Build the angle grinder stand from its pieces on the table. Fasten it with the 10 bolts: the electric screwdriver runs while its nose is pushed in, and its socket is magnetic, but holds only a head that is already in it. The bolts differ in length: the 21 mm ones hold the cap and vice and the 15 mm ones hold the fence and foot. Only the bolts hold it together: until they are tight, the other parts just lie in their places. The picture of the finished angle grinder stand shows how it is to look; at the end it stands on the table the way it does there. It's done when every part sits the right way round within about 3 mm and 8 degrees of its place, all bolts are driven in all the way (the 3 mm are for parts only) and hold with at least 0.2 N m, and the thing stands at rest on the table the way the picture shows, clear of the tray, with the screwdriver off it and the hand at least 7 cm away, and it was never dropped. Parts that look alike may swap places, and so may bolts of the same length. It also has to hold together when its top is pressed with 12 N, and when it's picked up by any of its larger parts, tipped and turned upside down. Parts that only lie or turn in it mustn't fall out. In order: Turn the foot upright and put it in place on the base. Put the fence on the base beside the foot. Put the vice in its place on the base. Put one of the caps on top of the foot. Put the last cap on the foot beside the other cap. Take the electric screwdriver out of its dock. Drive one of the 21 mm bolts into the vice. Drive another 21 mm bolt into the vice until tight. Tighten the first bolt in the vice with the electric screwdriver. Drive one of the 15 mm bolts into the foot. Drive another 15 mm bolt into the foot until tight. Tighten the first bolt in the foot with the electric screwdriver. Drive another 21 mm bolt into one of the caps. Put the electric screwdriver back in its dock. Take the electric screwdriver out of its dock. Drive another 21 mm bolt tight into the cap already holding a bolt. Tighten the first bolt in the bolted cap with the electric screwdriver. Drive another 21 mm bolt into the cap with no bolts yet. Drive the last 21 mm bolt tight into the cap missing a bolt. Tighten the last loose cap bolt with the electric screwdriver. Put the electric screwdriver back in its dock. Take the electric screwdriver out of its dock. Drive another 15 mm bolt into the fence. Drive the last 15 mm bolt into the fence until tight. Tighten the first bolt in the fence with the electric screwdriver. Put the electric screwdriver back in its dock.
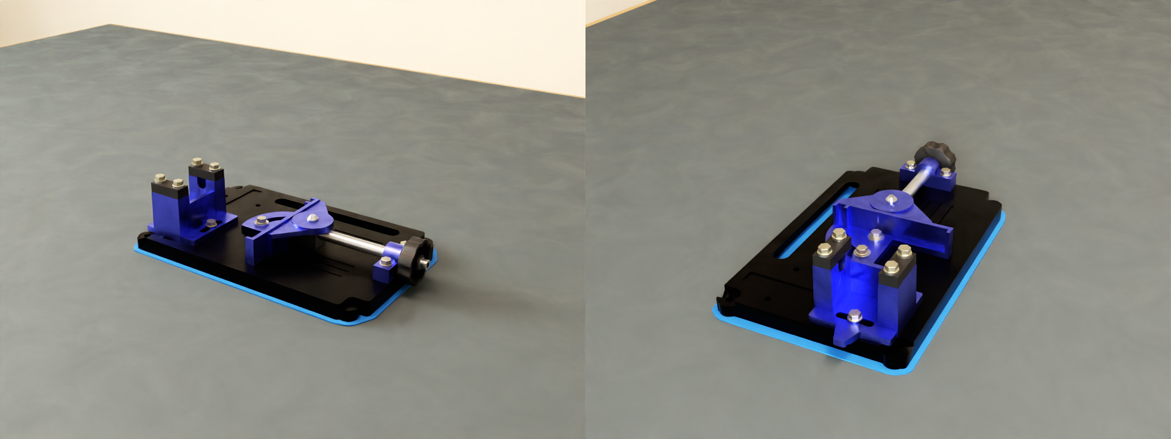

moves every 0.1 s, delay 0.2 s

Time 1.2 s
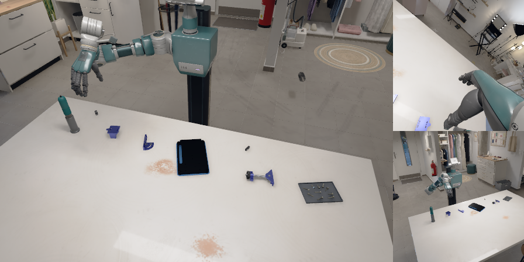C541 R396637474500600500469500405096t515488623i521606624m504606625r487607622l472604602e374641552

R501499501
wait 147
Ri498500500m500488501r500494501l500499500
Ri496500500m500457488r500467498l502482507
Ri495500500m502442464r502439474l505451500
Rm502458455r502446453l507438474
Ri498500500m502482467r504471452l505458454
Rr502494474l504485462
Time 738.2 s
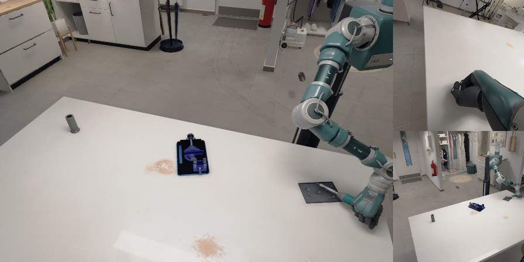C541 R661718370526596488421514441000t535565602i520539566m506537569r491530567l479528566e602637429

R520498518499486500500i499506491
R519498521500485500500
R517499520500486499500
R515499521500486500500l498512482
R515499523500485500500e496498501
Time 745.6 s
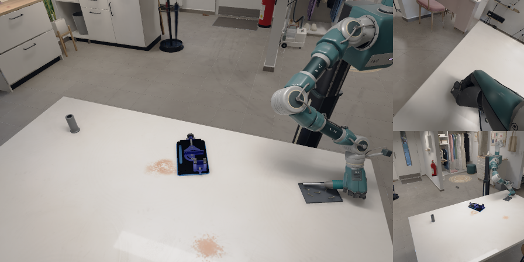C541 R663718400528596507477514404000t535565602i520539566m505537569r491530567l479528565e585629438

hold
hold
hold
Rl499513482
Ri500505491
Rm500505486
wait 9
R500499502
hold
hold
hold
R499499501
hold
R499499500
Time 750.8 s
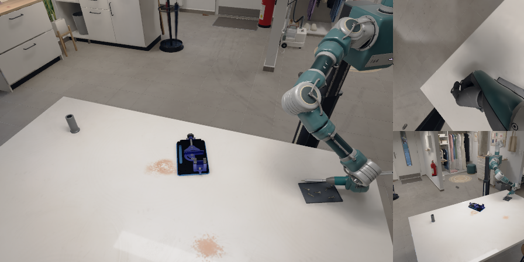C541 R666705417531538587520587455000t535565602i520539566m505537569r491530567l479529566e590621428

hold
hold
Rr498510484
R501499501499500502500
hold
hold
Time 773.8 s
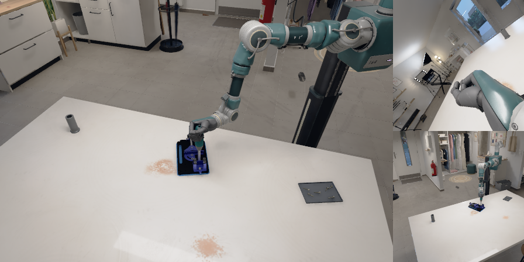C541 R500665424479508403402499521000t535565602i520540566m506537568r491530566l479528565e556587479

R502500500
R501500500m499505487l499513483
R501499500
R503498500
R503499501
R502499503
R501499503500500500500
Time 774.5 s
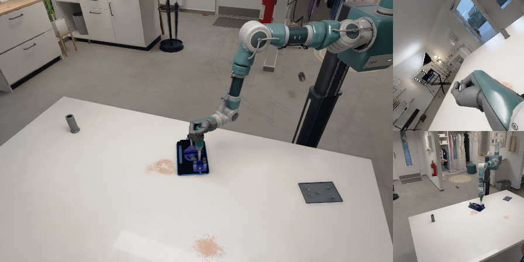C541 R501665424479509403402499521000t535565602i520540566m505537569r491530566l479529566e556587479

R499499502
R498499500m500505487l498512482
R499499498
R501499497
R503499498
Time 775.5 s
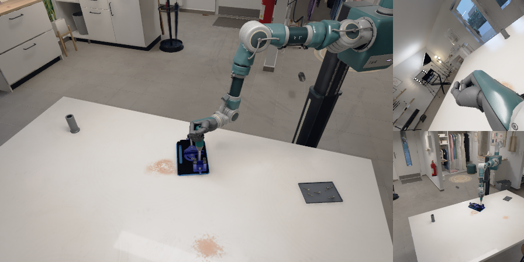C541 R501666424479508403402499521000t535565602i520540566m505537568r491530566l479528565e556587479

R500499499l499513483
hold
R501498499
hold
R501498500
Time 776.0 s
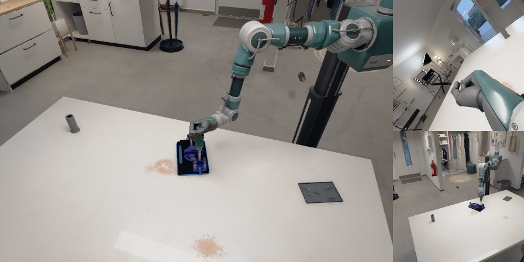C541 R501666424479508403402499521000t535565602i520540566m505537568r491530566l479529566e556587479

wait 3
R501499500501500500500i499506491m500505487
hold
R502500500
R502501501501500500500
hold
R501498500l498512482
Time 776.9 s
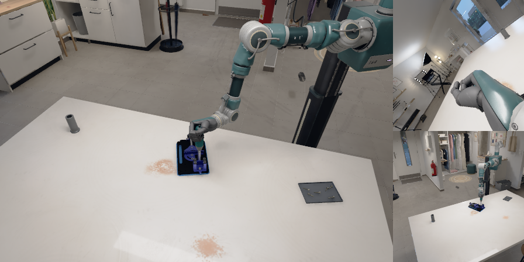C541 R501666424479509403402499521000t535565602i520540566m505537568r491530566l479529566e556587479

Rr498510485
hold
hold
hold
hold
hold
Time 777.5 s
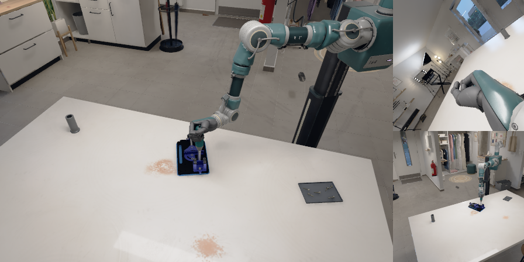C541 R501665424479509403402499521000t535565602i520540566m505537568r491530566l479528565e556587479

Rr499511485l499513482
R501499501
R501500501
R501501500
R501502500
R501502501500500500500r499511485
R501502501
hold
R502502500499500501500
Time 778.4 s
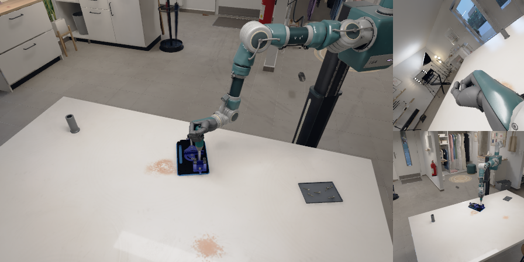C541 R500666424479509403402499521000t535565602i520540566m505537568r491530566l479528565e556588478

R502503501
hold
R501502500
R501503500
hold
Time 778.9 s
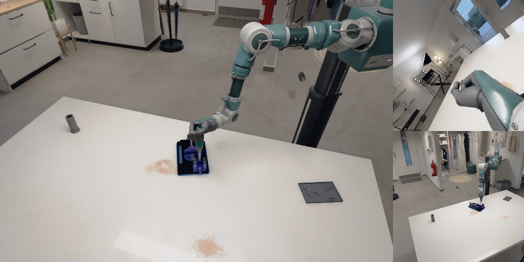C541 R500666424479508403402499521000t535565602i520540566m505537568r491530566l479528565e556589478

hold
hold
hold
hold
R502502501
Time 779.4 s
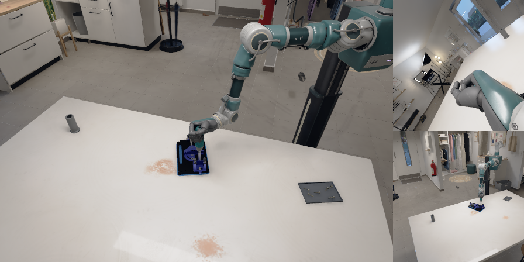C541 R500667424479508403402499521000t535565602i520540566m505537568r491530566l479528565e556589478

hold
R502502500
hold
hold
hold
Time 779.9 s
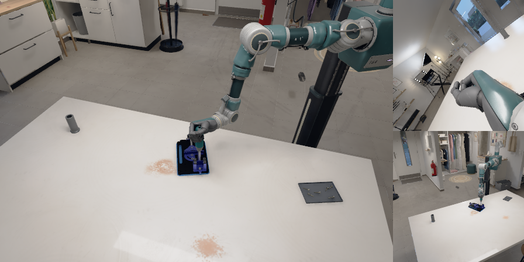C541 R500667424479508403402499521000t535565602i520540566m505537568r491530566l479528565e556589478

hold
hold
hold
hold
R501502500
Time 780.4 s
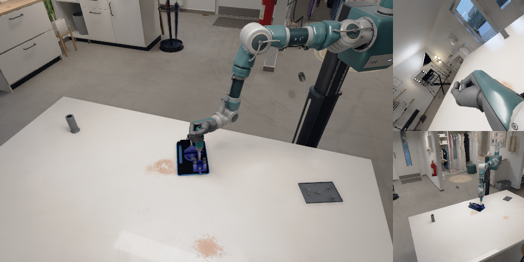C541 R500667424479508403402499521000t535565602i520540566m505537568r491530566l479528565e556589478

R501503500
hold
hold
hold
R502502501
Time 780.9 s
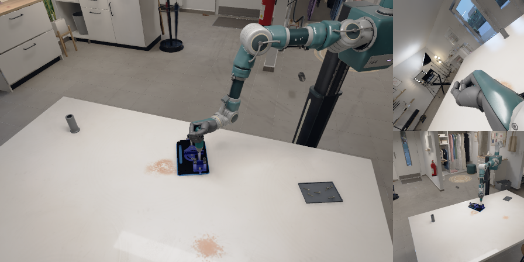C541 R500667424479508403402499521000t535565602i520540566m505537568r491530566l479528565e556589477

hold
R502503500
hold
hold
hold
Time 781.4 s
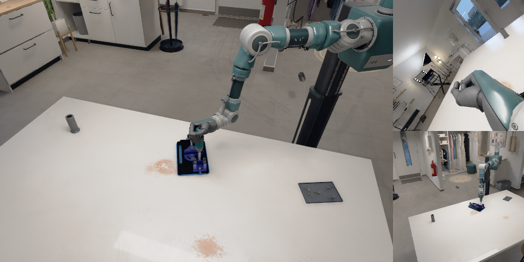C541 R500668424479508403402499521000t535565602i520539566m505537568r491530566l479528565e557590477

hold
R501502501
Rl499513483
hold
hold
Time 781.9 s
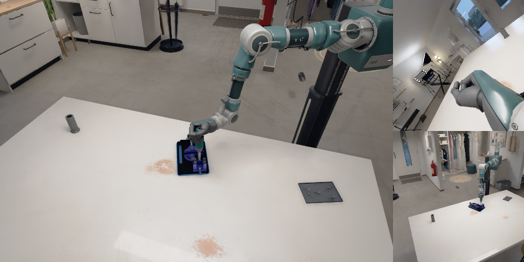C541 R500668424479508403402499521000t535565602i520540566m505537568r491530566l479528565e557590477

hold
Rr499511486
Re502508487
hold
hold
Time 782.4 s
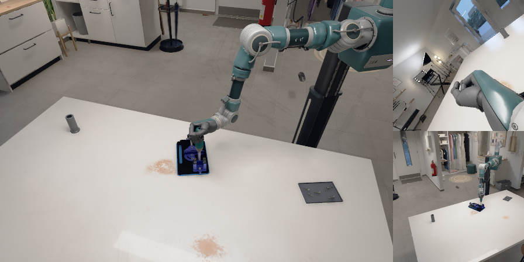C541 R500668424479508403402499521000t535565602i520540566m505537568r491530566l479528566e557590477

hold
hold
Rl498512483
hold
hold
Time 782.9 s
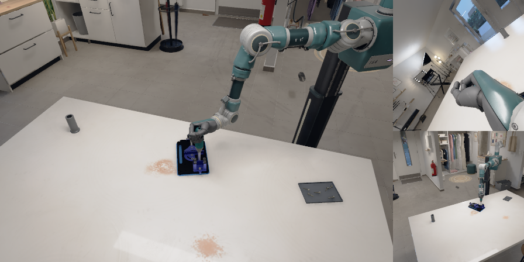C541 R500668424479508403402499521000t535565602i520540566m505537568r491530566l479528566e557590477

hold
R502498501
R502492501501499500500
R502484501
R501477501
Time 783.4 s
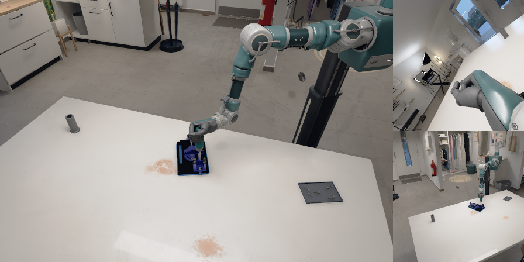C541 R500667424479509403402500521000t535565602i520539566m505537568r491530566l479529566e556588478

R502475501
R502478498
R502485491l499512482
R502491485
R503497482
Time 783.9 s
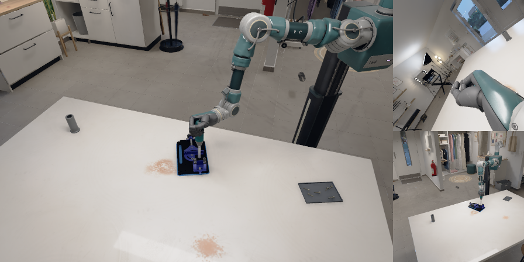C541 R500657423479509403402499521000t535565602i520540566m505537568r491530566l479529566e556581485

R503501482
R503507487
R502512492
R501514497
R501512500
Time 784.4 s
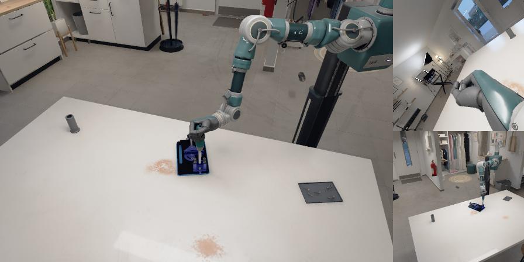C541 R501660416480509402402499520000t535565602i520540566m505537568r491530566l479528565e556584482

R502507501
hold
hold
R501499501
hold
hold
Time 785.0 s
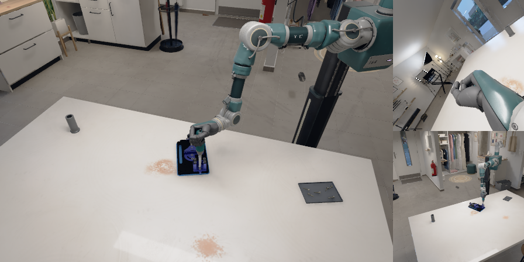C541 R501663415480509402402499520000t535565602i520540566m505537568r491530566l479528565e556587479

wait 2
R501499500
R501500500r498511486
R501501500
R502502500
R502502500
hold
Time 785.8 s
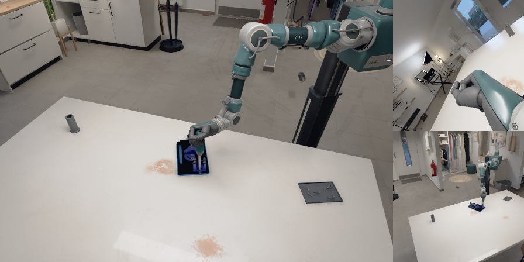C541 R501664415480509402402499520000t535565602i520540566m505537569r491530567l479528565e556588478

R501500501i499506492
R501501501
R501502501
R501502501
Rr499511485
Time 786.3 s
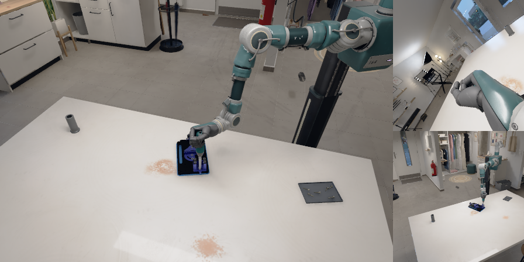C541 R501666415480509402402499520000t535565602i520540566m505537569r491530567l479528565e556589477

R501498500
R501498500
hold
hold
hold
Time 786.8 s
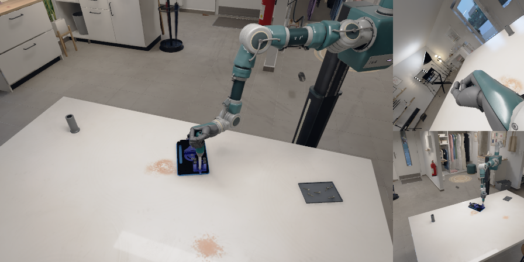C541 R501666415480509403402499520000t535565602i520540566m505537569r491530567l479528565e556589477

hold
Ri500506491
Rr499511485
R501499501
R501502501
R501504501500500500500
R502506500
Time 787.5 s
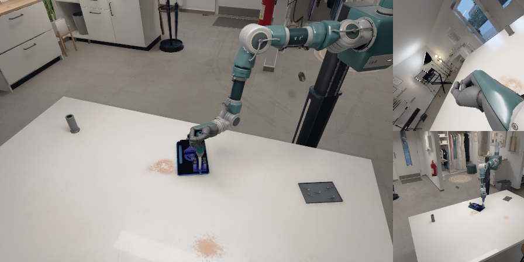C541 R501666415479509402402499521000t535565602i520540566m505537569r491530566l479528565e556589477

hold
R501504500499500500500l499513482
hold
hold
R502503500499500501500
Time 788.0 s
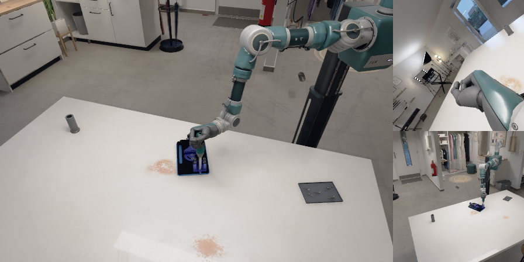C541 R501667415479508403402500521000t535565602i520540566m506537568r491530566l479528566e557590476

hold
R502502500
R502503500
Ri499506491
hold
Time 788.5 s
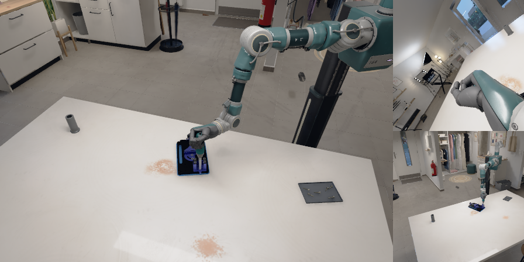C541 R501667415479508403402499521000t535565602i520540566m506537568r491530566l479528565e557591476

R502503500
hold
hold
R502503500
hold
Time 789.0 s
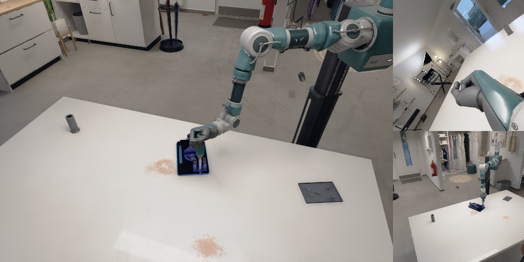C541 R501668415479508403402499521000t535565602i520540566m506537568r491530566l479528565e557591475

R502503500
Rr499511485
R502503500
hold
R502503500l498512482
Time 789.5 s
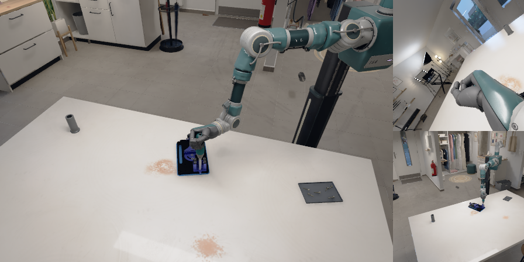C541 R501668415479508403402499521000t535565602i520540566m506537568r491530566l479528565e557591475

hold
hold
R502503500
Re502508487
hold
hold
Rl499513482
hold
hold
Rr498511486
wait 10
Ri498506491r499511486
hold
hold
Rl498512482
hold
hold
hold
hold
hold
